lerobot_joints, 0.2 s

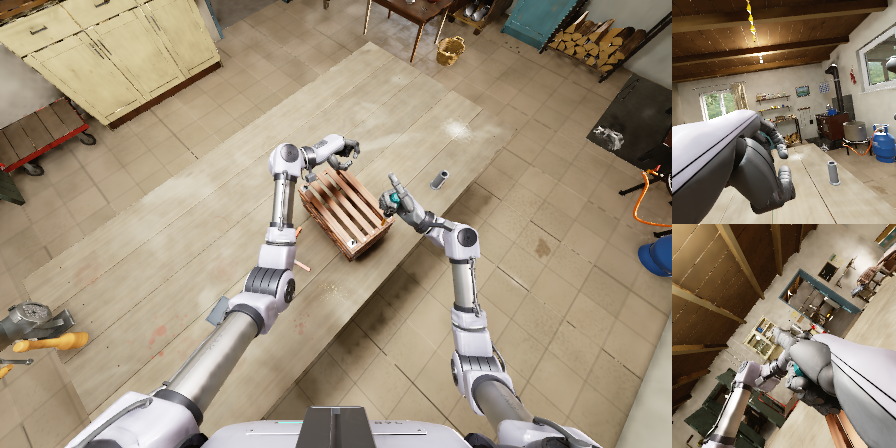R joints 2 16 109 104 -54 17, 478 -97 346, -14 98 12, 99 12 11, 0, tips 67 94 80, 21 32 66, 5 30 60, -10 27 56, -27 38 70. L joints 36 -13 72 55 -66 -34, 651 -56 292, 4 -71 -70, -67 50 -54, 1, tips 16 -35 109, 22 -59 110, 5 -44 74, -11 -40 66, -27 -37 60. Torso joints 702. Base. Head 0 69. Camera 216 0 869, 36 0 -93, 0 -100 0
{"right_j1.pos": 2.0, "right_j2.pos": 16.3, "right_j3.pos": 109.1, "right_j4.pos": 104.5, "right_j5.pos": -54.0, "right_j6.pos": 17.4, "right_grip.pos": 0, "right_thumb_x.pos": 67.5, "right_thumb_y.pos": 94.2, "right_thumb_z.pos": 79.8, "right_index_x.pos": 20.7, "right_index_y.pos": 32.3, "right_index_z.pos": 65.8, "right_middle_x.pos": 5.0, "right_middle_y.pos": 29.5, "right_middle_z.pos": 60.0, "right_ring_x.pos": -10.4, "right_ring_y.pos": 27.3, "right_ring_z.pos": 56.0, "right_little_x.pos": -27.0, "right_little_y.pos": 38.1, "right_little_z.pos": 69.6, "left_j1.pos": 36.2, "left_j2.pos": -12.9, "left_j3.pos": 71.7, "left_j4.pos": 54.9, "left_j5.pos": -66.3, "left_j6.pos": -34.5, "left_grip.pos": 1, "left_thumb_x.pos": 15.7, "left_thumb_y.pos": -34.7, "left_thumb_z.pos": 108.6, "left_index_x.pos": 21.9, "left_index_y.pos": -58.5, "left_index_z.pos": 109.5, "left_middle_x.pos": 5.0, "left_middle_y.pos": -43.5, "left_middle_z.pos": 74.0, "left_ring_x.pos": -11.3, "left_ring_y.pos": -40.1, "left_ring_z.pos": 66.2, "left_little_x.pos": -27.0, "left_little_y.pos": -37.3, "left_little_z.pos": 59.6, "t1.pos": 701.8, "forward.pos": 0.0, "left.pos": 0.0, "turn_left.pos": 0.0, "pan.pos": 0.0, "tilt.pos": 68.8}

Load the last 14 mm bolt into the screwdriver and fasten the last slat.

{"right_j1.pos": 1.8, "right_j2.pos": 16.1, "right_j3.pos": 107.9, "right_j4.pos": 105.4, "right_j5.pos": -54.3, "right_j6.pos": 15.7, "right_grip.pos": 0, "right_thumb_x.pos": 64.2, "right_thumb_y.pos": 95.1, "right_thumb_z.pos": 79.6, "right_index_x.pos": 20.6, "right_index_y.pos": 34.0, "right_index_z.pos": 64.0, "right_middle_x.pos": 5.0, "right_middle_y.pos": 32.8, "right_middle_z.pos": 58.3, "right_ring_x.pos": -10.4, "right_ring_y.pos": 29.5, "right_ring_z.pos": 52.2, "right_little_x.pos": -27.0, "right_little_y.pos": 38.6, "right_little_z.pos": 66.5, "left_j1.pos": 36.0, "left_j2.pos": -12.9, "left_j3.pos": 72.0, "left_j4.pos": 54.8, "left_j5.pos": -66.4, "left_j6.pos": -34.3, "left_grip.pos": 1, "left_thumb_x.pos": 15.8, "left_thumb_y.pos": -34.8, "left_thumb_z.pos": 108.6, "left_index_x.pos": 22.1, "left_index_y.pos": -57.9, "left_index_z.pos": 109.5, "left_middle_x.pos": 5.0, "left_middle_y.pos": -43.5, "left_middle_z.pos": 74.1, "left_ring_x.pos": -11.5, "left_ring_y.pos": -39.9, "left_ring_z.pos": 66.0, "left_little_x.pos": -27.3, "left_little_y.pos": -37.4, "left_little_z.pos": 59.2, "t1.pos": 701.4, "forward.pos": 0.0, "left.pos": 0.0, "turn_left.pos": 0.0, "pan.pos": -0.1, "tilt.pos": 68.8}
